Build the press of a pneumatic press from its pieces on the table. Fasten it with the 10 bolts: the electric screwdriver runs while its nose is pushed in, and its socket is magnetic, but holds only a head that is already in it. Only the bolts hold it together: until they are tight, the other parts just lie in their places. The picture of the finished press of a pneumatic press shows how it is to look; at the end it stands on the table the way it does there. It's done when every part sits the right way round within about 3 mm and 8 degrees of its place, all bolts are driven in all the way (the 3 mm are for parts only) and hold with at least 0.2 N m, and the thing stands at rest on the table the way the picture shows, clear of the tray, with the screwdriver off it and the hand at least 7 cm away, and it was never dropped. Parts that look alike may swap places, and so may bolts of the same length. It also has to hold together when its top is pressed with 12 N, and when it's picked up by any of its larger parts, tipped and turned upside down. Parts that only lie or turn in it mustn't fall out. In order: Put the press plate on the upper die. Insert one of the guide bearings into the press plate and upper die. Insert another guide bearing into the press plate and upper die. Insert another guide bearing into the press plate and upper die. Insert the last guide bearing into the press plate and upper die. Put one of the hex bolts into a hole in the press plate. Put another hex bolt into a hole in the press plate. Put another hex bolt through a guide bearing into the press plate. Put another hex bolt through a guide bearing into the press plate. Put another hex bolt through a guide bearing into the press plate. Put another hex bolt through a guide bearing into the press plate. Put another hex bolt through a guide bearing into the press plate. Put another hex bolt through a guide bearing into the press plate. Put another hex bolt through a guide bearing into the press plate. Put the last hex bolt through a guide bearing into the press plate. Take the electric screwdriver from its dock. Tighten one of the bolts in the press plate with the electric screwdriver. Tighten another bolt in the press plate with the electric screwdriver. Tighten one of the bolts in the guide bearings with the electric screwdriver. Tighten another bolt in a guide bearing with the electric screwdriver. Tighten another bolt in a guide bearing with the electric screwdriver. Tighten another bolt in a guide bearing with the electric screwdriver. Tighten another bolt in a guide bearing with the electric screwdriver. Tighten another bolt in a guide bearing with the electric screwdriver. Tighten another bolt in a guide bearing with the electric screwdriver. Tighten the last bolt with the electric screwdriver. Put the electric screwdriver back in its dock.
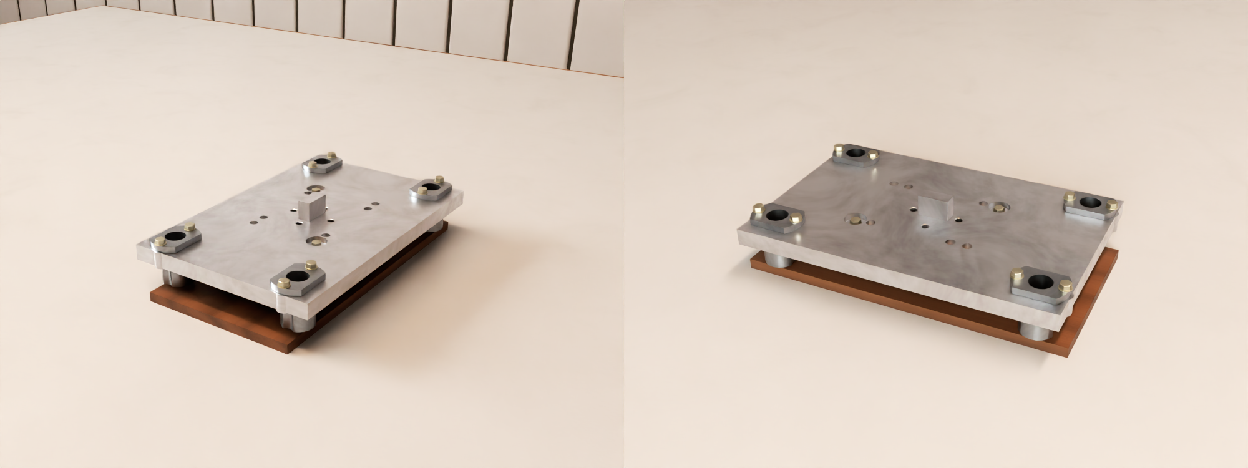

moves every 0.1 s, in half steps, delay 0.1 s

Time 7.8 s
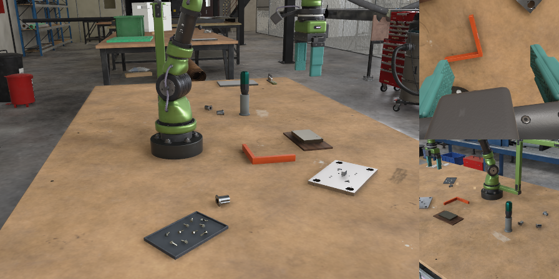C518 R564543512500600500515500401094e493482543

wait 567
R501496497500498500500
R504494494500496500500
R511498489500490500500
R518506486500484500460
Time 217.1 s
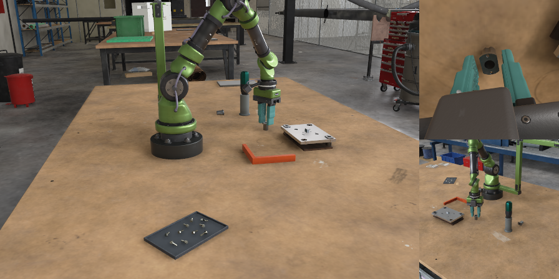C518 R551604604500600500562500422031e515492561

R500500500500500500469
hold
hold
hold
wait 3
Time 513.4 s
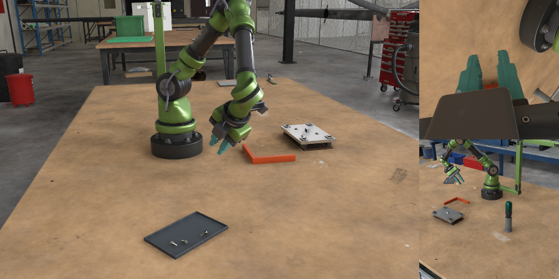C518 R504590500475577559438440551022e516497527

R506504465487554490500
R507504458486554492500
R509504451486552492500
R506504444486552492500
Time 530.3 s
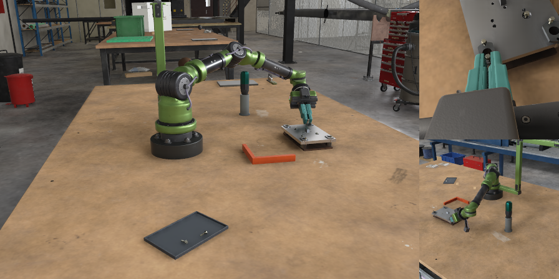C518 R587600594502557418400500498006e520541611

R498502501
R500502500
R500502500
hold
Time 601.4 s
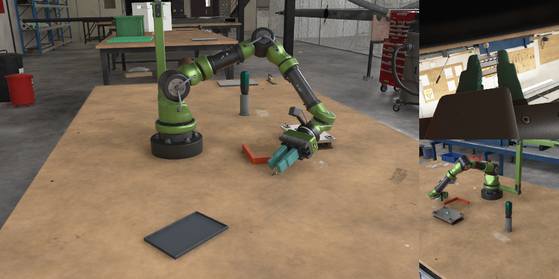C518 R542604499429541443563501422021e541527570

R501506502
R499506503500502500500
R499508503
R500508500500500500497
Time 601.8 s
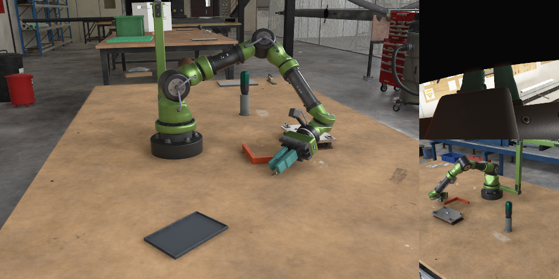C518 R542605499428541443562501422015e542528570

R501506497
R501504497
R500504500
hold
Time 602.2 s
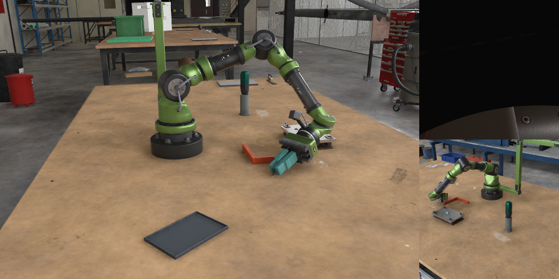C518 R542607499428541443562501422012e542529569

hold
R500500500500500500496
hold
R500500500500500500496
hold
R500500500500500500497
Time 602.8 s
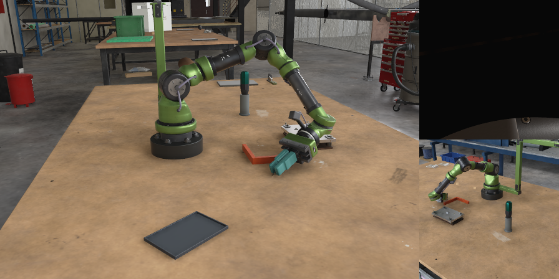C518 R542607499429541443562501422007e542529569

R500500500500500500497
hold
hold
R500500500500500500504
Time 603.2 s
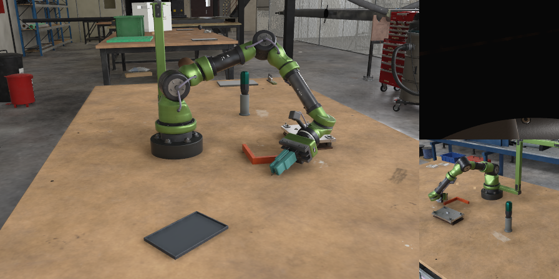C518 R542607499429541443562501422007e542529569

hold
R500500500500500500504
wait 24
R500498500
R500492500
R501482502
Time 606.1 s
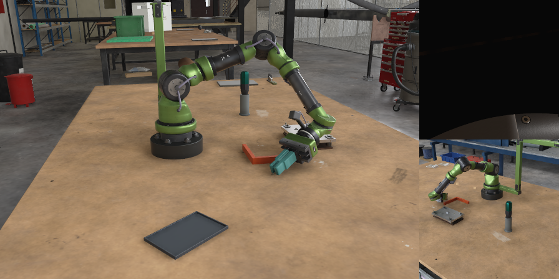C518 R542607499429541443562501422006e542529569

R504472505501500497500
R512466515505500491500
R524466527510502483500
R536468542513504473500
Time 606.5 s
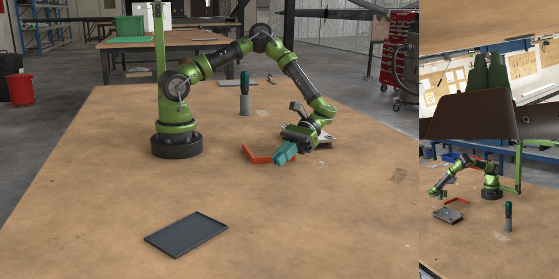C518 R544600501431546444562500422006e540524570

R544472556517504466500e462440508
R548476563520504462500
R555478562521504461500
R558480561521504461500
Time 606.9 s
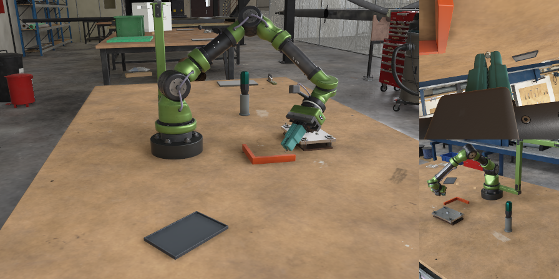C518 R552595512442566452560495420006e532511571

R560482560521506461500
R558486559521506461500
R553490559524506463500
R551494559524506463500
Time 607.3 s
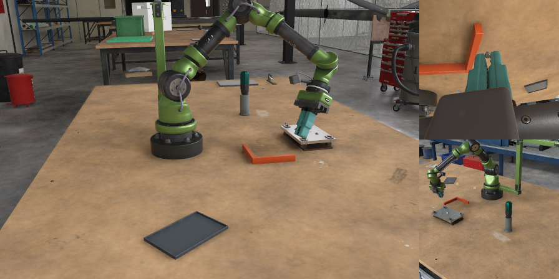C518 R565591525463587467555492417006e524501569

R554498560524506463500
R554502560524506463500
R551504559524508463500
R548506556523508465500
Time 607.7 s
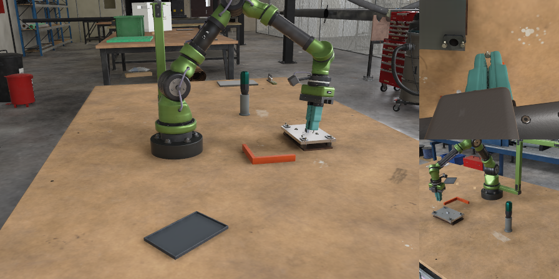C518 R578591540491599487548493412006e518496566

R545508549522506468500
R538510543519504473500
R534512538517504478500
R527514530514504482500
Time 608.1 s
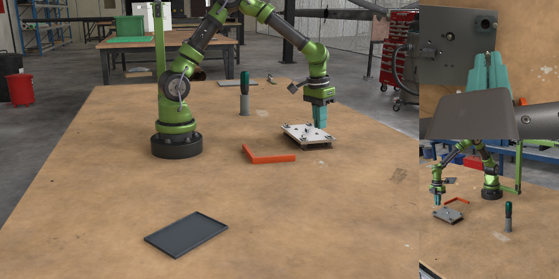C518 R587592551513599503542497409006e516493564

R520514522511502485500
R514514514507502491500
R510516509504500494500
R506514504501500497500
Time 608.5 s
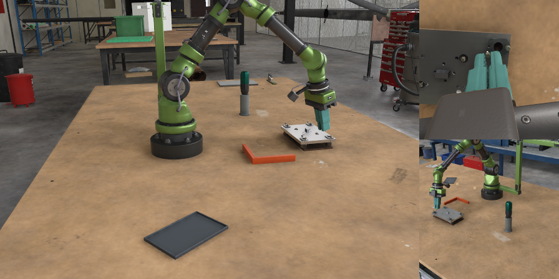C518 R592596555522597510540500409006e517494562

R503510501
R500506500
hold
hold
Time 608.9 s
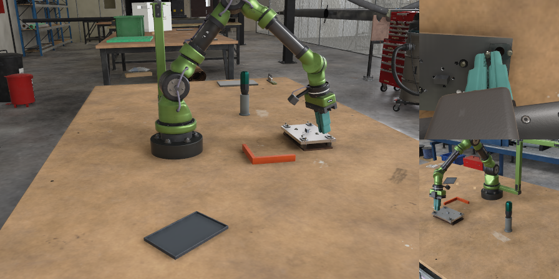C518 R592598555523597510540500409006e518495562

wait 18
R502502499
R501504497
R501504497
R500504500
R502504499
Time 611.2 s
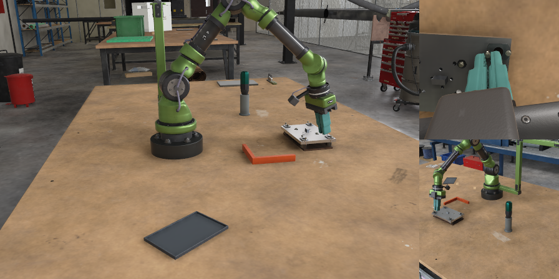C518 R592598555523597510540500409006e518495562

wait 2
R500500500
hold
R498502501
hold
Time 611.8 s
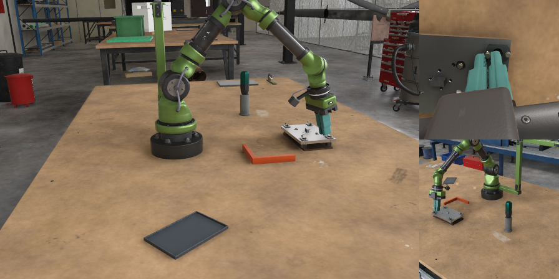C518 R592599555523597510540500409006e519495562

R502500499
hold
R503502501
hold
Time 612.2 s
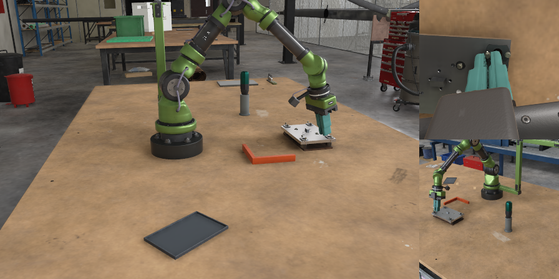C518 R592599555523597510540500409006e519495562

R501502502
R501502502
R501504502
R500504500
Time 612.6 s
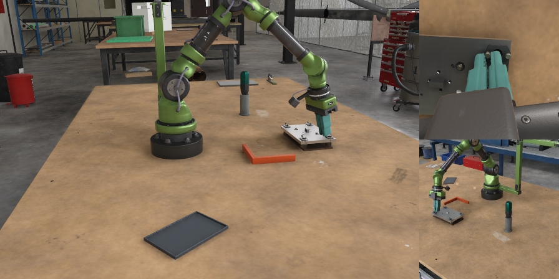C518 R593599555523597510540500409006e519496562

hold
Re500502506
R499500498
R499502498
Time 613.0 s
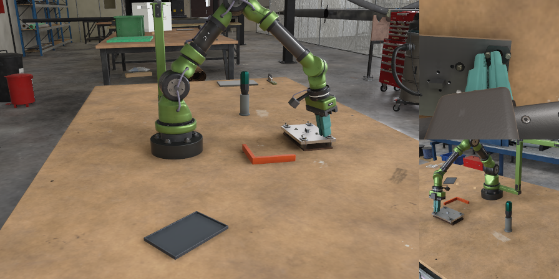C518 R593600555523597510541500409006e520496562

R499504498
hold
hold
R500500500
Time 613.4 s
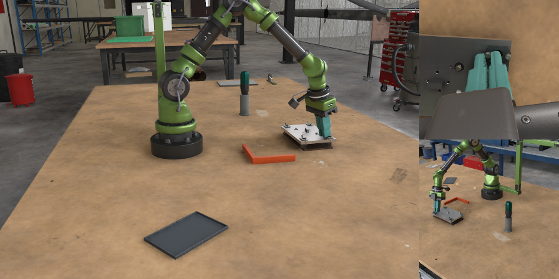C518 R592600555523597510541500409006e520496562

hold
hold
R500500500500500500514
R500500500500500500506
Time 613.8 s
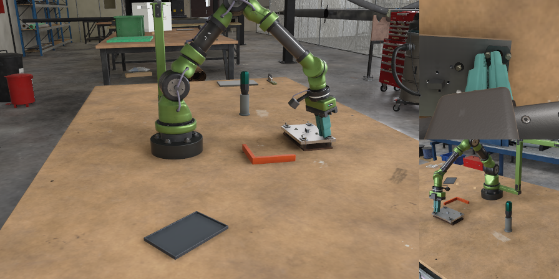C518 R592600555523597510540500409006e520496562

hold
hold
hold
hold
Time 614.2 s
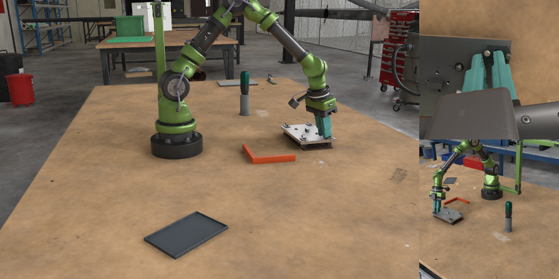C518 R592600555523597510540500409012e520496562

hold
hold
hold
hold
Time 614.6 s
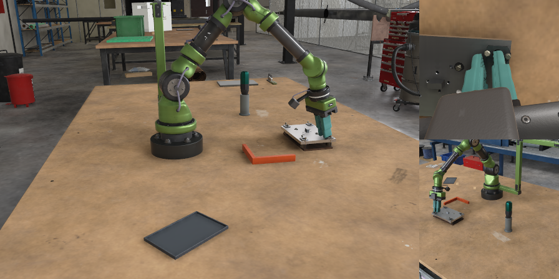C518 R592600555523597510540500409012e520496562

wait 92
R500496500
R500488500
R501476502
R503466501500500500540
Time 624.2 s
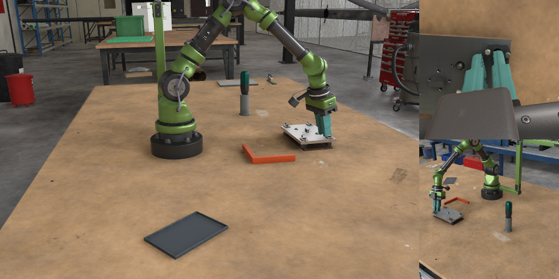C518 R592599555523597510540500409012e519496562

R499452503500500500540
R495436504500498500540
R492420512498494501540
R488410520496492501540
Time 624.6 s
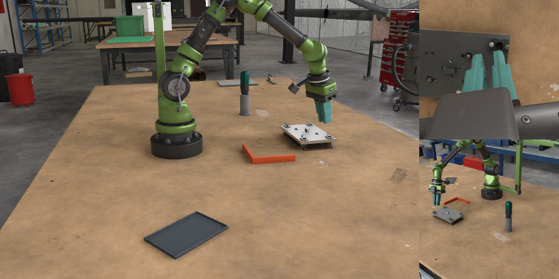C518 R592587556523597510542500409019e514492562

R485404532496488501528
R479404540496484501500
R476408548494480502500
R474416553494478502500
